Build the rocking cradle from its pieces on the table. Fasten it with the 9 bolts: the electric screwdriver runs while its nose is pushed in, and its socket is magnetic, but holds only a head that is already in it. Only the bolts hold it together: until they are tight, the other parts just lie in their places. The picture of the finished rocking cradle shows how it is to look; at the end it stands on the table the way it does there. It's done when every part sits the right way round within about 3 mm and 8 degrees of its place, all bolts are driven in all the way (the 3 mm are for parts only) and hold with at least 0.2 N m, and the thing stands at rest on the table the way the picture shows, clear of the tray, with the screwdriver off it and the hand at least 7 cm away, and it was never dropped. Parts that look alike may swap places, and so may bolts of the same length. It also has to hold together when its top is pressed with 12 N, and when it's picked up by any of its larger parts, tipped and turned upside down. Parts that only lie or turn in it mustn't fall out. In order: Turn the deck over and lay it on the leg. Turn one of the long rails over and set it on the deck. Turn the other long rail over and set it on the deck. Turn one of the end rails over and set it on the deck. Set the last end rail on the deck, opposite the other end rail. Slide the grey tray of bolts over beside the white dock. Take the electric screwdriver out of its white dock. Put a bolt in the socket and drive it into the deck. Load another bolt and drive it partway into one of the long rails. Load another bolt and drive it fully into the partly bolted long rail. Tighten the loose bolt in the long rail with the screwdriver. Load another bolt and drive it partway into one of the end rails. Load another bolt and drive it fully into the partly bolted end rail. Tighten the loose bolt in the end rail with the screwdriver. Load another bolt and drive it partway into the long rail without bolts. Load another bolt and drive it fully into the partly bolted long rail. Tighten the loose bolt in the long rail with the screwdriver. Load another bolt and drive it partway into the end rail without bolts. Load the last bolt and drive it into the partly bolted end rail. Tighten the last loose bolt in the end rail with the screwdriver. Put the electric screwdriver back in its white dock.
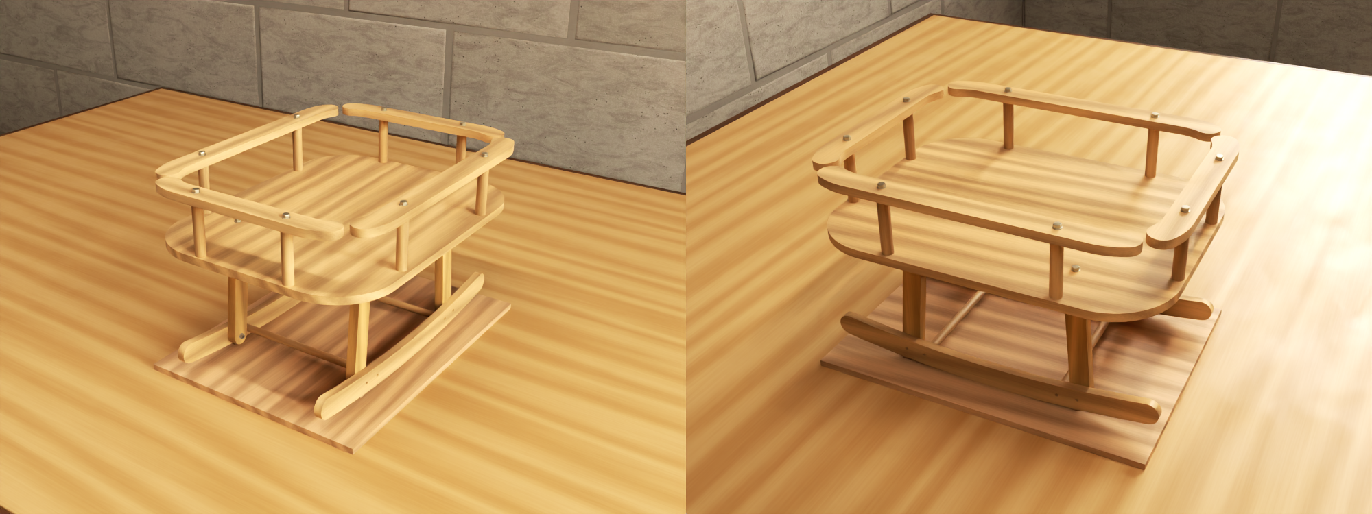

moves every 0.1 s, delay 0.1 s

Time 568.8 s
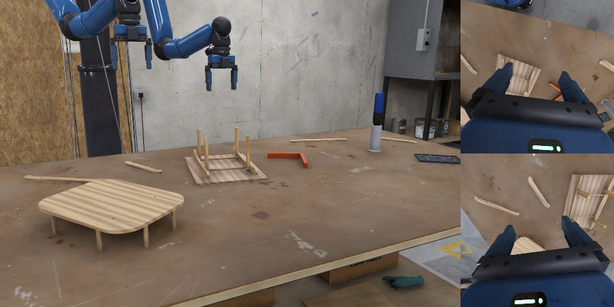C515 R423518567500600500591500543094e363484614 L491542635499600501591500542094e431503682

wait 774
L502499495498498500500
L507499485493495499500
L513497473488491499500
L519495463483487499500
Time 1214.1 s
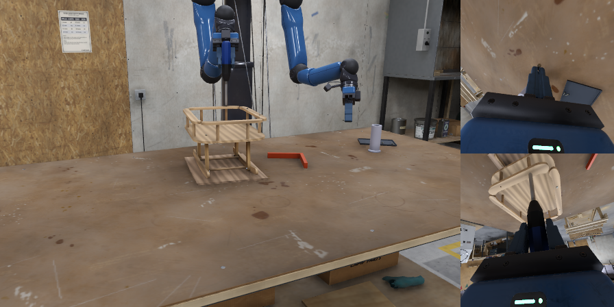C515 R496518610504578437600500506036e478529700 L614575644487589456524546585002e583533740

L445500483500496521500
R500504500 L445501482502496521500
L445503483503496521500
L445502483505496521500
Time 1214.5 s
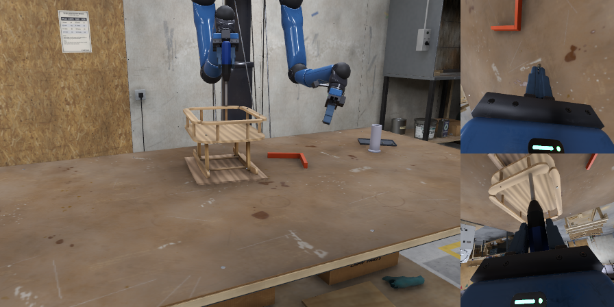C515 R496518610504578437600500506036e478529700 L590575636463582456504549587002e582532737

R499504499 L444501482506496521500
L444500482507496520500
L444499483509496520500
L445499482511495520500
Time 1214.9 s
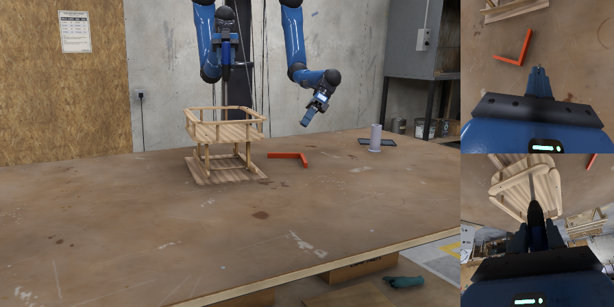C515 R496518610504578438600500506036e478529700 L565575629443572461485537592002e580530729

L446501483512494520500
L448501485512495519500
L451499486513495517500
R500504500 L458498488512495514500
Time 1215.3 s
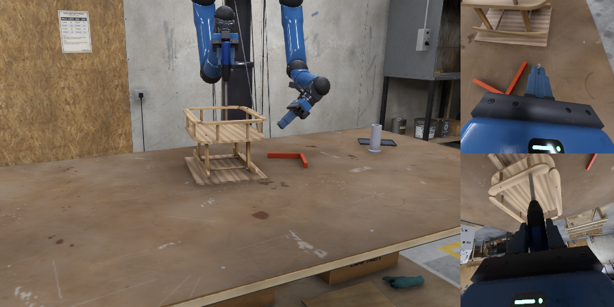C515 R496518610504578438600500506036e478529700 L542575622427560469470513595002e577526719

L468499492510496510500
R500504500 L481499495506497506500
L492500497
R500503500 L499500499501500501500
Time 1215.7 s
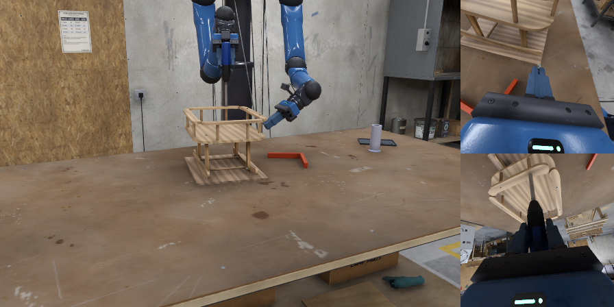C515 R496518610504578437600500506036e478529700 L533574619422555471465501594002e575524714

R500500501 L500500500
R500498501501498500500 L500501499500500500500
R500498500502495500500
R499498500502495500500
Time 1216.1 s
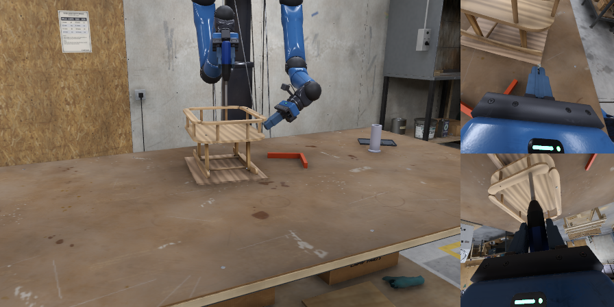C515 R496517609506578438600500509036e478529699 L533575619422555471466500594002e575524714

R500497501 L500499501
R500496502
R500494502
R500493502
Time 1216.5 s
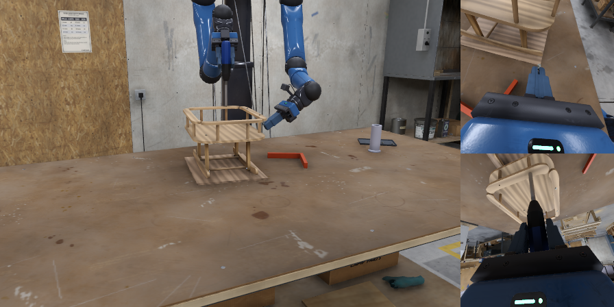C515 R496517609507579439599500512036e478529698 L533575619422555471466500594002e575524714

R500494501
R500496500
hold
R500498500
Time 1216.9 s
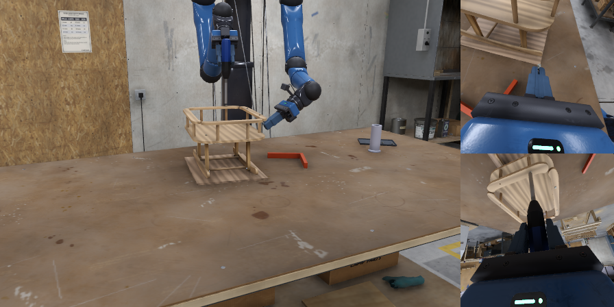C515 R496515609507579439599500511036e478528697 L533574619422555471466500594002e575524714

hold
hold
hold
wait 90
R503495501499498500500 L500501499500502500500
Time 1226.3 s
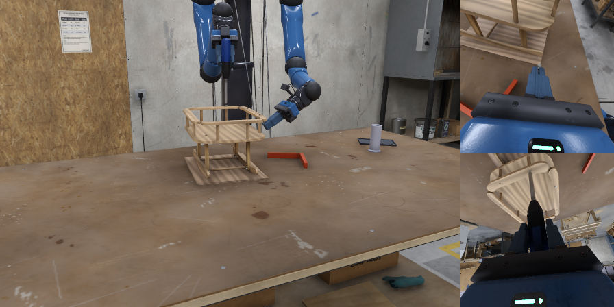C515 R496515609507579439599500511036e478528697 L533575619422555471466500594002e575524714

R509487500500495500500 L500505497500507499500
R519482500500489500500 L501505497501512499500
R532483502500482500500 L501501499501516500500
R541485504500476499500 L500494501500515501500
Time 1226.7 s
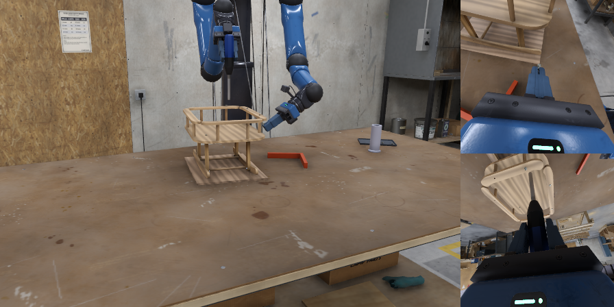C515 R503510609515579440597500524036e480526692 L533576618419556482479500598002e576516702

R544486505499473499500 L501487502500511501500
R543490507499473499500 L501486503500506501500
R541496510499473499500 L500491502
R537507512498474500500 L499497501
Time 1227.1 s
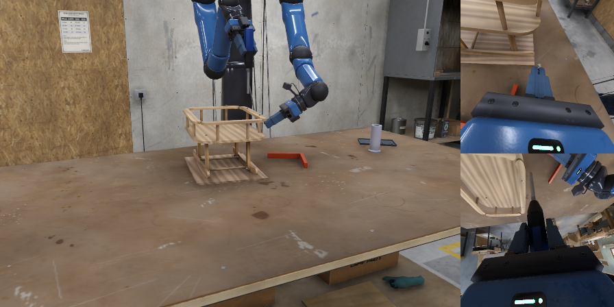C515 R522506612538578451580499560036e484523687 L533572619416554494492500600002e577512697

R529525513499479500500 L499499500
R519536512500485500500 L499499500
R508536508501492500500 L500498501
R501530506501497500500
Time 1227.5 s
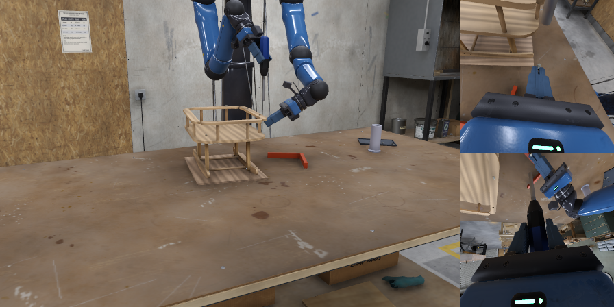C515 R533518616550578463559500580036e482527695 L533571619416554494492499600002e577512698

R498522504
R498513503
R499505501
R500501500
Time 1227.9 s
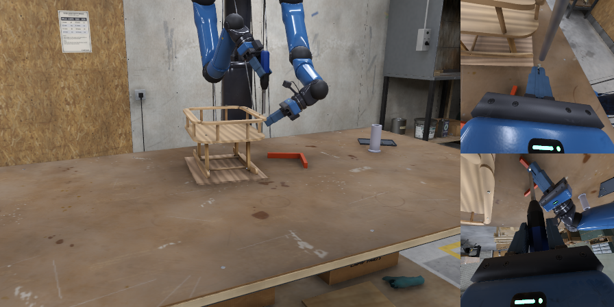C515 R533526618551578464558500581036e481529699 L533571619416554494492499600002e577512698

hold
hold
R500499501
hold
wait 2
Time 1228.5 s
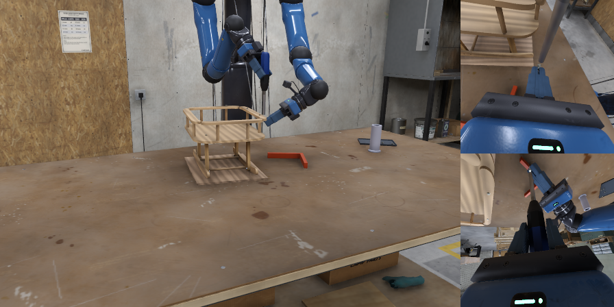C515 R533527618550578464558500581036e481529699 L533571619416554494492499600002e577512698

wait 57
L499498500
L498495500500501499500
L499495500
L500495501500501500500
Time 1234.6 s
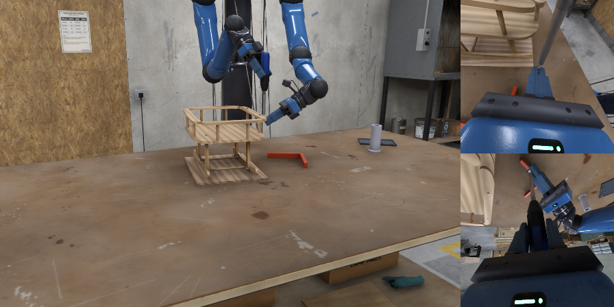C515 R533527618550578464558500581036e481529699 L533570619417555495493499600002e577512698

L500496501
L500497501
L500497501
L500497501
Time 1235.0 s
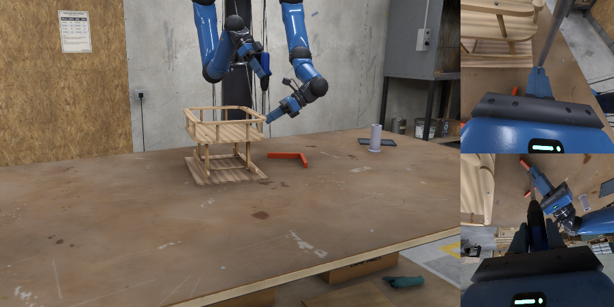C515 R533527618550578464558500581036e481529699 L533568619416555495494499600002e577512698

hold
L499498500
hold
L500498500
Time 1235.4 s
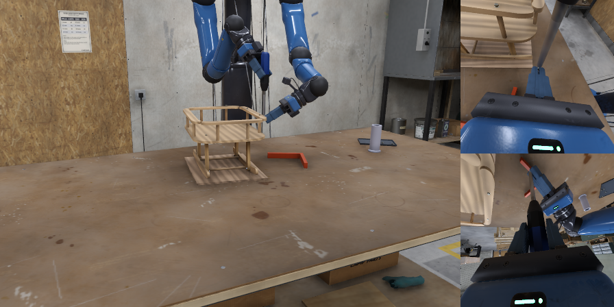C515 R533527617550579464558500581036e481529699 L533568619416555495494499600002e577513698

L500497500
hold
hold
hold
L500499500
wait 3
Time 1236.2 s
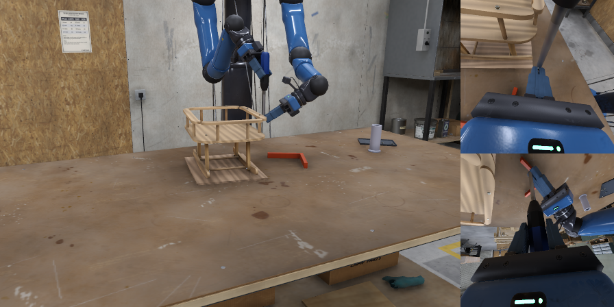C515 R533527617550578464558500581036e481529699 L533567619416555495494499600002e577513698

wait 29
L500499501500500500514
L500499501500500500508
hold
hold
R500499500 L500500500
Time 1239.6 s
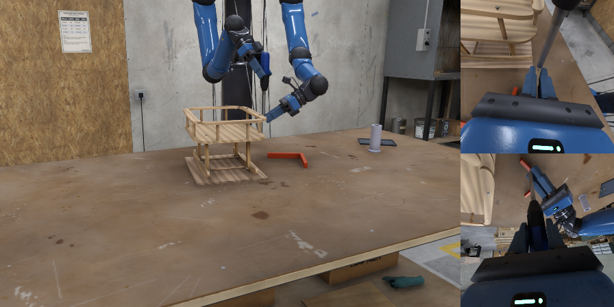C515 R533527618550578464558500581036e481529699 L533567619416555495494499600015e577513699

hold
R500497500 L501500501
R500491501 L506503501
R500484501 L512507501499501500500
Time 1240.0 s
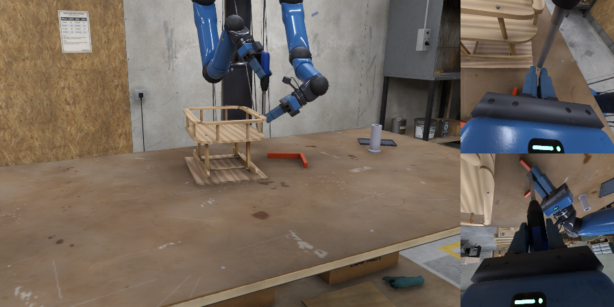C515 R533526617550578464558500581036e481528698 L534568619416555495494499600009e577512698

R499478499500501500500 L520510502496503498500
R495474496500503500500 L527513505492505496500
R484470490500507500500 L534513509487510494500
R473468484500512501500 L539512513482514491500
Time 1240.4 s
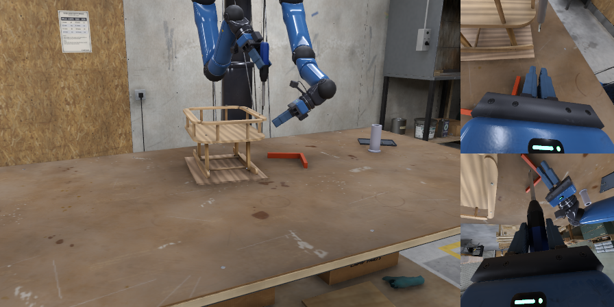C515 R531517616549579462561500579036e482526694 L543573620418557496501508600009e580512698

R463472482499517501500 L541511515480516489500
R455479483499520500500 L541509518481517489500
R451484484499521499500 L541505521482518488500
R450488486499522500500 L540502524482519487500
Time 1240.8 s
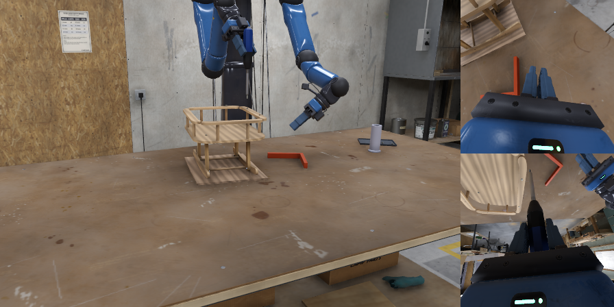C515 R511505607535578449583500556036e479522685 L564577629429570497532537587009e586518707

R449490488498522500500 L541499526483519487500
R448492489498522499500 L542498527484519486500
R448497493499523499500 L543498526485519485500
R449501498500522500500 L544498525487520485500
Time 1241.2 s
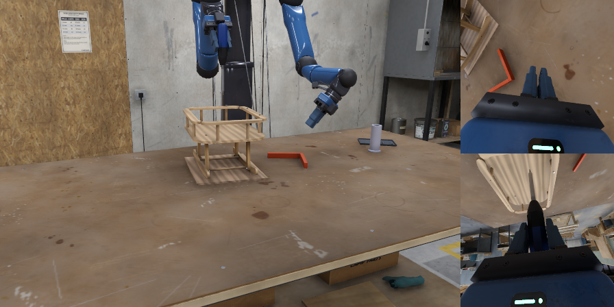C515 R488503602516577439597500525036e474522685 L583577640444583496564546562009e588525718

R457510502501518500500 L545498523488521484500
R469518504501513500500 L547500520490521483500
R484520505501507500500 L549502518492522483500
R495517504501503500500 L551503516494523484500
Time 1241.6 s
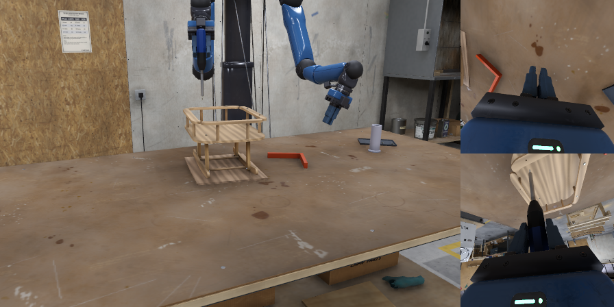C515 R474510603504578438600499505036e470526690 L604577650465594497589534530009e590527724

R500509503 L553505513496523484500
R501502502 L555505511498523485500
R500500501 L555505508500524486500
L555504505502524486500
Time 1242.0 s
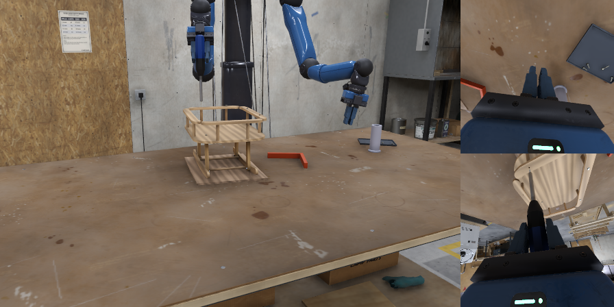C515 R474512603503579438600499504036e470527692 L628579655485599502599515494009e595525723

L555505505504524487500
R500499501 L554506507506524488500
L554508510507525489500
L552511512508524491500
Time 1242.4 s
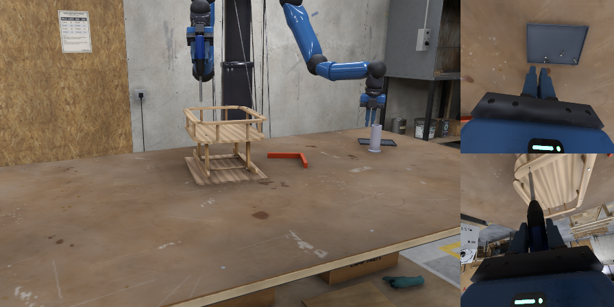C515 R474513603503579438600499504036e470527692 L652582659505599513591501458009e603520717

L543519512508521493500
L531525509507517494500
L517524506504510496500
R500499500 L505520502
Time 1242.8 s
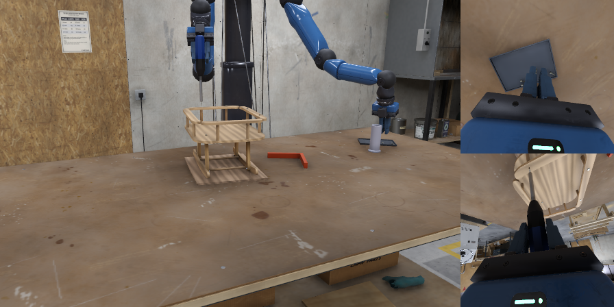C515 R474513603503579438600499504036e470527692 L666592663516597520578501437009e609514713

L500512500500501499500
hold
L500499500
hold
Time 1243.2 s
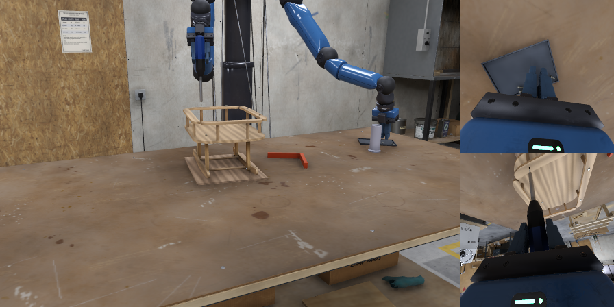C515 R474513603503579438600499504036e470527692 L666595663517597520577500436009e610513712

hold
hold
hold
hold
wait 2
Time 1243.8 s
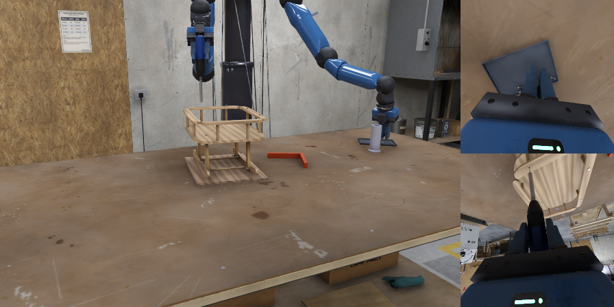C515 R474513603503579438600499504036e470527692 L666595663517597520577500436009e609513712

hold
hold
hold
hold
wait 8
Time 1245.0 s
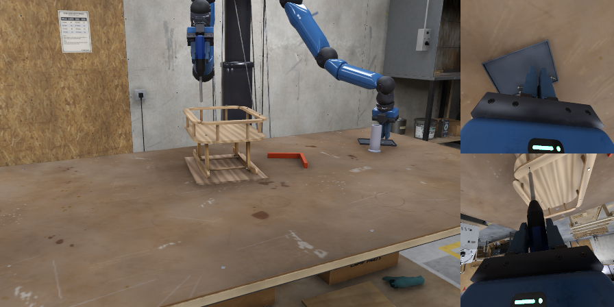C515 R474513603503579438600499504036e470527692 L666595663517597520577500436009e610513712

hold
hold
hold
hold
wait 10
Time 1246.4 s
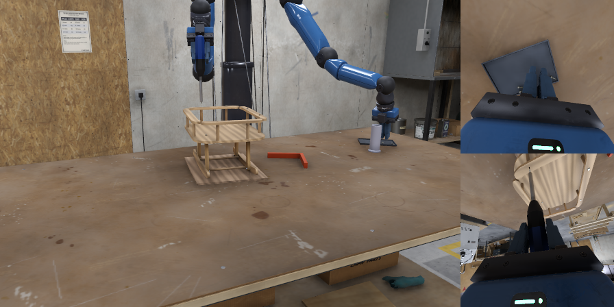C515 R474513603503579438600499504036e470527692 L666595663517597520577500436009e610513712

hold
hold
hold
hold
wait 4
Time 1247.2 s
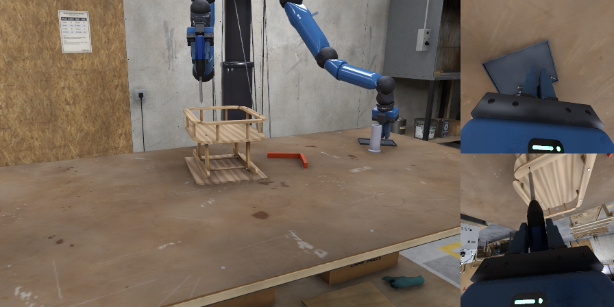C515 R474513603503579438600499504036e470527692 L666595663517597520577500436009e610513712

hold
hold
hold
hold
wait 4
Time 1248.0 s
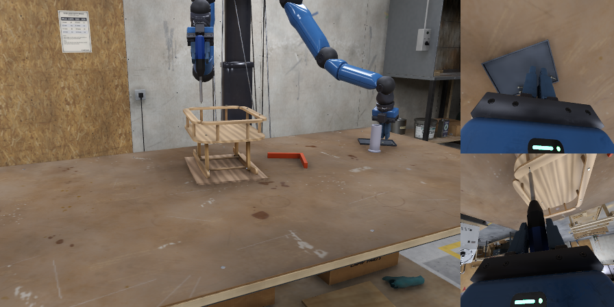C515 R474513603503579438600499504036e470527692 L666595663517597520577500436009e610513712

hold
hold
hold
hold
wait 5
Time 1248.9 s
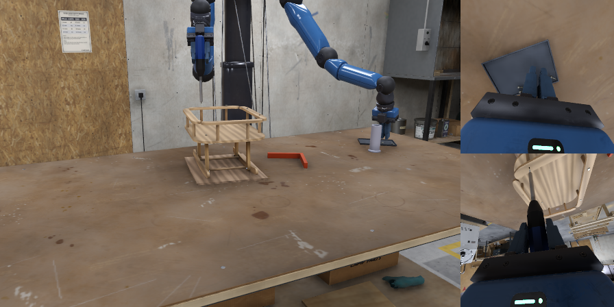C515 R474513603503579438600499504036e470527692 L666595663517597520577500436009e610513712

hold
hold
hold
hold
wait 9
